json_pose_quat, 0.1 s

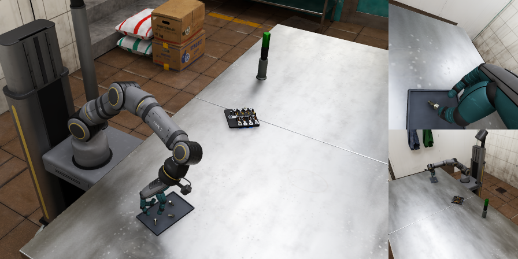R 487 -182 38, 10 -8 -99, -81 -58 -3, 10, tips 12 23 104, 13 55 105, 6 37 62. Base. Camera 997 -799 949, -41 68 -61, 85 53 1
{"arm": {"position": [0.487, -0.182, 0.038], "rotation": [0.013, 0.887, -0.457, 0.062], "gripper": 0.010, "thumb": [0.012, 0.023, 0.104], "index": [0.013, 0.055, 0.105], "middle": [0.006, 0.037, 0.062]}, "base": [0.000, 0.000, 0.000]}

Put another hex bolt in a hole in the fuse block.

{"arm": {"position": [0.487, -0.182, 0.035], "rotation": [0.013, 0.887, -0.457, 0.064], "index": [0.012, 0.055, 0.105], "middle": [0.006, 0.037, 0.061]}}
